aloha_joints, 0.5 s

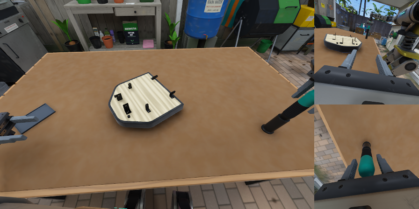R joints 116 77 -118 90 -84 87 -86, 416 -469 185, 0 1 -100, 99 13 0, 58. L joints 24 85 -72 63 6 105 -135, 282 439 140, 17 -99 0, -98 -17 1, 58. Torso joints 382. Base. Head 4 50. Camera 117 5 490, 64 4 -77, 7 -100 0
[0.427, 1.477, -1.259, 1.094, 0.102, 1.839, -2.360, 0.53, 2.026, 1.344, -2.061, 1.567, -1.460, 1.526, -1.507, 0.52, 0.382, 0.000, 0.000, 0.000, 0.069, 0.873]

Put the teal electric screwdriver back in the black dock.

[0.427, 1.478, -1.259, 1.095, 0.102, 1.838, -2.360, 0.53, 2.115, 1.321, -1.976, 1.533, -1.435, 1.698, -1.508, 0.52, 0.382, 0.000, 0.000, 0.000, 0.067, 0.873]
